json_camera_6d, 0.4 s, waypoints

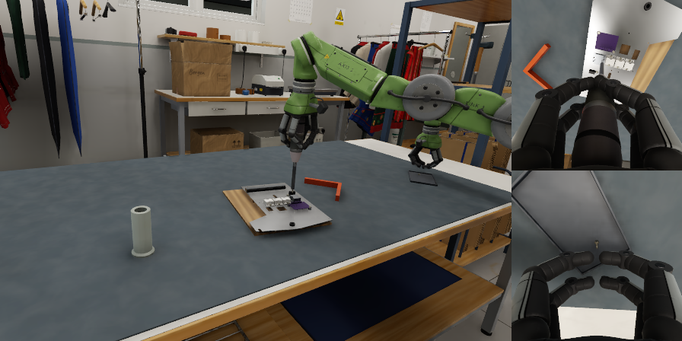R 704 -13 1346, 0 93 36, -62 -29 73, 5, tips 19 -10 131, 18 11 130, -18 11 131, -18 -11 131. L 121 -76 918, -4 90 42, -85 19 -49, 0, tips 22 3 141, 18 -9 143, -18 -8 143, -18 18 146. Base. Camera 404, 6 -95 -31
{"right": {"position": [0.704, -0.013, 1.346], "rotation": [-0.787, 0.220, -0.577, -0.617, -0.286, 0.733], "gripper": 0.005, "thumb": [0.019, -0.010, 0.131], "index": [0.018, 0.011, 0.130], "middle": [-0.018, 0.011, 0.131], "ring": [-0.018, -0.011, 0.131]}, "left": {"position": [0.121, -0.076, 0.918], "rotation": [0.522, 0.380, -0.763, -0.852, 0.192, -0.487], "gripper": 0.000, "thumb": [0.022, 0.003, 0.141], "index": [0.018, -0.009, 0.143], "middle": [-0.018, -0.008, 0.143], "ring": [-0.018, 0.018, 0.146]}, "base": [0.000, 0.000, 0.000]}

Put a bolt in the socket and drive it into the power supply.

{"right": {"position": [0.704, -0.013, 1.346], "rotation": [-0.787, 0.222, -0.576, -0.617, -0.286, 0.733], "gripper": 0.005, "thumb": [0.019, -0.010, 0.130], "index": [0.018, 0.011, 0.131], "middle": [-0.018, 0.011, 0.131], "ring": [-0.018, -0.011, 0.131]}, "left": {"position": [0.119, -0.067, 0.919], "rotation": [0.522, 0.385, -0.761, -0.852, 0.180, -0.492], "gripper": 0.000, "thumb": [0.018, -0.003, 0.137], "index": [0.018, 0.012, 0.131], "middle": [-0.018, 0.012, 0.131], "ring": [-0.018, -0.011, 0.131]}, "base": [0.000, 0.000, 0.000]}
